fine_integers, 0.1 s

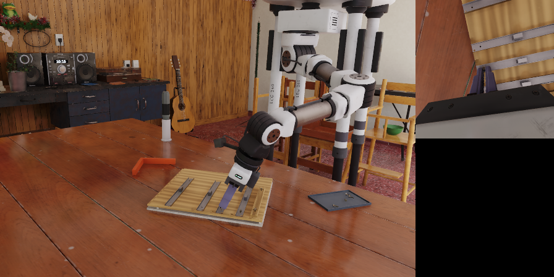R 830 92 44, 15 -37 -92, -92 -39 0, 6. Base. Camera 1497 557 439, -76 -60 -27, -62 78 2
82967,9214,4365,23913,-15829,5010,608,0,0,0

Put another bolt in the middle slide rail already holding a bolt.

82978,9236,4083,23915,-15839,5014,365,5,3,0
